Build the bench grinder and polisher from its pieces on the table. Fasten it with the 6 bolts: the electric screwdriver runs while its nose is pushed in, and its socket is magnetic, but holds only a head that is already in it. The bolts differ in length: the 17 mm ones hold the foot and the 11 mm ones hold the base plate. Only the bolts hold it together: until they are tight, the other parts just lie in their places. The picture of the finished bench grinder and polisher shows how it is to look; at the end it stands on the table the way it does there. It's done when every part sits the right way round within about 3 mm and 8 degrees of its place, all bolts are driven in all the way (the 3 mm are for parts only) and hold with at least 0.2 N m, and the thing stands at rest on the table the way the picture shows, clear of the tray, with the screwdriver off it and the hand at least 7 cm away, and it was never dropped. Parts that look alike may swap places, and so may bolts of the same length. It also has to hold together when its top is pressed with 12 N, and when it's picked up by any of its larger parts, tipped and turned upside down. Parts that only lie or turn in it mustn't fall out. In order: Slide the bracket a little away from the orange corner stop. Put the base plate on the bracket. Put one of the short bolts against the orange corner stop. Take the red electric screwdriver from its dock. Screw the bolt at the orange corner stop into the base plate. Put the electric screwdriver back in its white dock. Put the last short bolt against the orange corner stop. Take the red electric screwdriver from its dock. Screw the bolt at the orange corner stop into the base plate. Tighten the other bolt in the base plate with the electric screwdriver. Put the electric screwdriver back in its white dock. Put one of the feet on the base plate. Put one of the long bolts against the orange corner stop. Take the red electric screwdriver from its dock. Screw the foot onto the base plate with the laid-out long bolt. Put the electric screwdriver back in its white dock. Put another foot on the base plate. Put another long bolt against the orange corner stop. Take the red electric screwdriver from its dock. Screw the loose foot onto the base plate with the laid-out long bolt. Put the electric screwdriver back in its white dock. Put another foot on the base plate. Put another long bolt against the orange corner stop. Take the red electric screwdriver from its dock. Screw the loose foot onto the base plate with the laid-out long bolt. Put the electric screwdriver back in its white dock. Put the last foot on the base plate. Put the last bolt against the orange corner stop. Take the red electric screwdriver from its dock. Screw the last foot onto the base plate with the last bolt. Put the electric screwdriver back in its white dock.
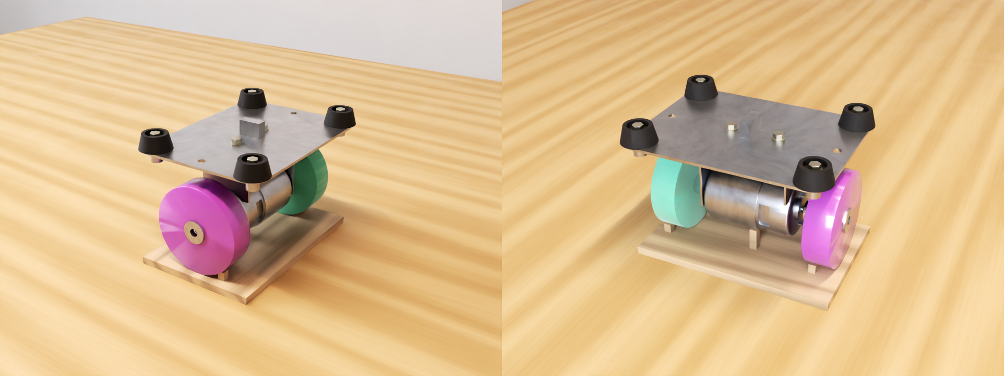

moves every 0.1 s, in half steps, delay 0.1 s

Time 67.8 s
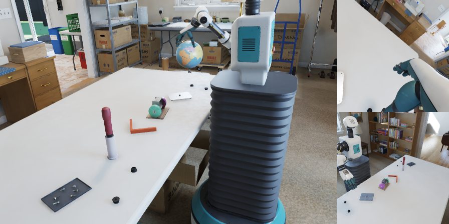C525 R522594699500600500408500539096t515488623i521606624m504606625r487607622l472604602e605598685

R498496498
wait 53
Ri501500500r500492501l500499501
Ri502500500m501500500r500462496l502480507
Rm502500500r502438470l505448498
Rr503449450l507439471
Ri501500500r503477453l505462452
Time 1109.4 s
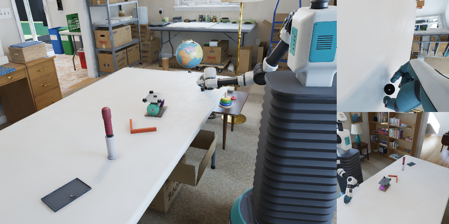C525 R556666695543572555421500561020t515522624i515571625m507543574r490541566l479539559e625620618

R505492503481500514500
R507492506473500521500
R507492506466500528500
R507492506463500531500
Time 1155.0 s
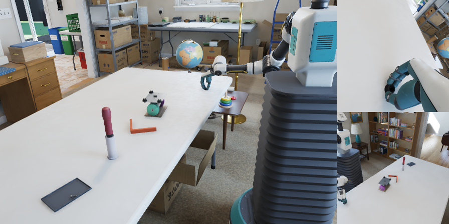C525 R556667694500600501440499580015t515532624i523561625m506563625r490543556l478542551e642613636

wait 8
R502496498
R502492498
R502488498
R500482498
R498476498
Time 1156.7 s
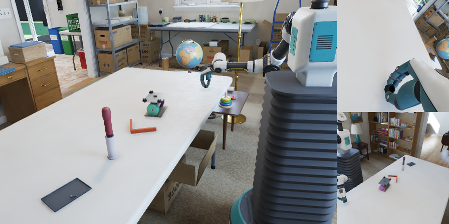C525 R554660694499600501439499579015t515533624i523561625m506563626r490543556l478542551e642611638

R440464465501482504500i500498499m500495498
R427462457503478505500
R420462451503474505500
R419464447503472505500i500499499
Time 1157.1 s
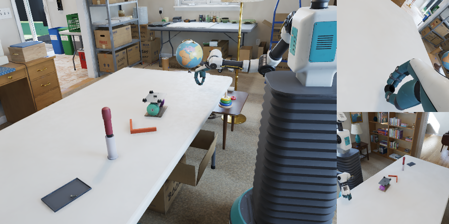C525 R541653686496600502428496570014t515533624i523561625m506563626r490543556l478542551e631613633

R418464442503472505500
R421466439502472502500
R423466437502472502500
R426468432502472500500i500499500
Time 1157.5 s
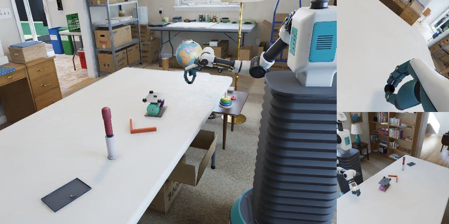C525 R523647675494600503416493553015t515533624i523561624m506563626r490543556l478542551e616613625

R429470428502470500500
R430472424502470500500
R434474421500468498500i500498500m500494498
R439476416501468496500
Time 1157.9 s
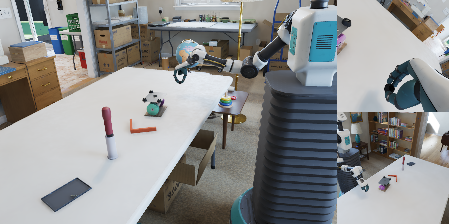C525 R508641660494600503406493534015t515533624i524561625m506563626r490543556l478542551e603609616

R442478413501468496500t500507498
R445480407499468496500
R452484407499466496500
R461488410499468496500
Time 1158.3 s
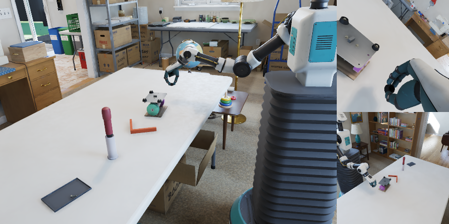C525 R495638641497600501401497510014t515533624i524561625m506563626r490543556l478542551e591603607

R470490418499472496500
R480492437500478498500
R489496455500484500500
R493504472498490500500
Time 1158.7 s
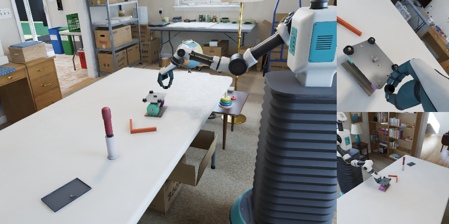C525 R489637626499600501400499491014t515533624i524561625m506563626r490543556l478542551e586600601

R497510487
R501516496
R502518498
R502514498
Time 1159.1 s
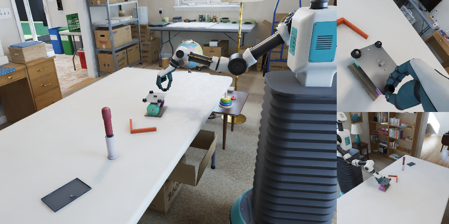C525 R488640624500600500401500488014t515533624i524561625m506563626r490543556l478542551e586600600

R503508496
R503504496m500493497
R502500498
hold
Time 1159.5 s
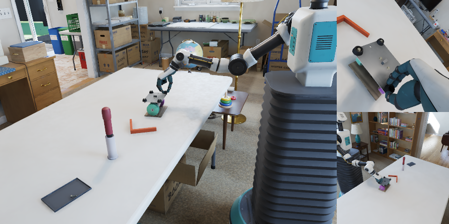C525 R488643624500600500401500488014t515533624i524561625m507563626r490543556l478542551e586600600

hold
hold
Rt501507498
hold
hold
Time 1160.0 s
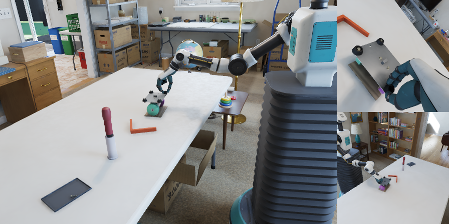C525 R488643624500600500401500488014t515533624i524561625m507563626r490543556l478542551e586600600

Rt500507498
hold
hold
hold
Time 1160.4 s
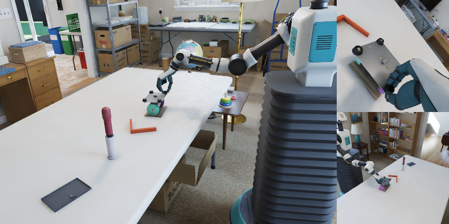C525 R488643624500600500401500488014t515533624i524561625m507562626r490543556l478542551e586600600

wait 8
Rt499507498
hold
hold
hold
R500498498
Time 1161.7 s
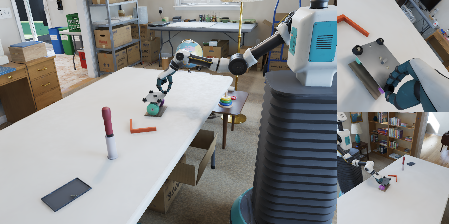C525 R488643624500600500401500488014t515533624i524561625m507562626r490543556l478542551e586600600

hold
R502498498t500507498
R502498498502500500500
R502500498
